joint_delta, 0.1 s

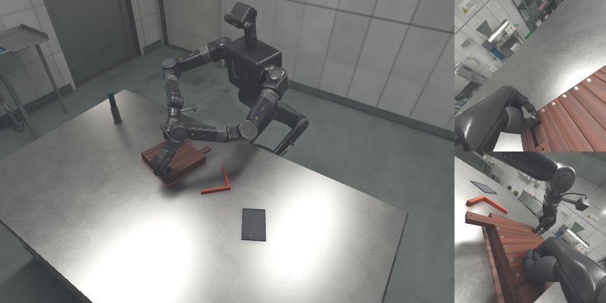R joints 82 24 -88 92 46 -32 35, 572 75 37, 22 28 -93, 60 71 36, 0, tips 34 68 98, 21 43 63, 5 40 64, -10 38 59, -22 37 55. L joints 74 22 -46 61 34 -73 30, 721 220 53, 0 0 -100, -100 -9 0, 0, tips 9 -40 125, 22 -51 125, 7 -45 70, -10 -42 61, -22 -41 56. Torso joints 188. Base. Camera 1042 1152 1059, -43 -59 -68, -81 59 1

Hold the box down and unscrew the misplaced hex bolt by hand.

R486497495492479499502500t498489510i500499500m500500500r500500501l500500500 L502499500498501500498501t507495499i498505498m500500500r500500499l500500500 B500500500
